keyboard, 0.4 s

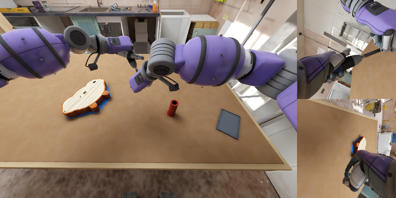R -18 320 348, 17 70 69, -88 42 -21, 0, tips 17 39 106, 19 52 108, 6 43 71, -10 41 63. L -74 242 465, 30 76 57, -90 43 -11, 0, tips 64 -97 79, 21 -30 74, 5 -28 62, -11 -27 54. Base. Head 0 50. Camera 1249, 0 77 64, 100 0 0

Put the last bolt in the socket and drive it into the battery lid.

R> f1 L> a23 r20 w17 i1 q1 j1
